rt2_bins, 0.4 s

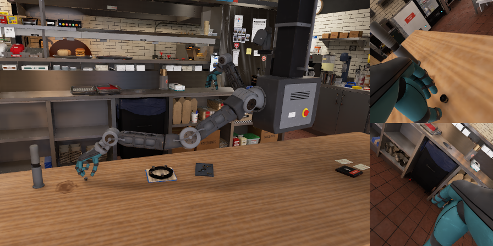R 597 13 373, 0 0 -100, 100 -1 0, 96, tips 15 -12 123, 21 106 124, 4 106 125, -13 107 122. L 323 934 42, 1 8 -100, -48 -87 -8, 25, tips 15 -27 124, 24 -67 125, 6 -67 125, -10 -40 66. Base. Camera -889 1178 623, 81 -52 -27, -53 -85 3

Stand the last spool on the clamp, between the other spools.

0 128 128 128 128 128 128 0 128 128 128 128 128 128 128 128 128 128 128 128 131 138 125 118 126 142 187 128 128 128 128 128 128 128 128 128 128 128 128 128 128 128
